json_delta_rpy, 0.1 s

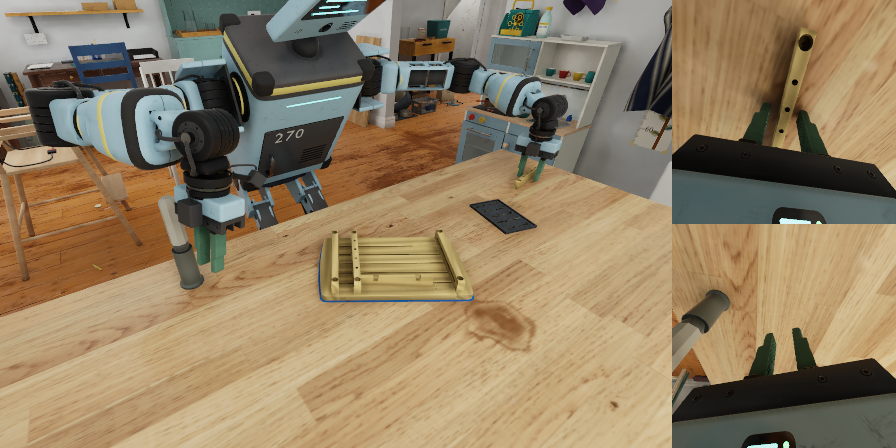R 519 -412 136, 7 -20 -98, 93 38 -1, 25. L 508 581 18, 0 0 -100, 98 18 0, 38. Base. Camera 1020 -490 506, -70 46 -55, 56 83 -1

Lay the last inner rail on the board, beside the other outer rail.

{"left": {"grip": 0.00}}
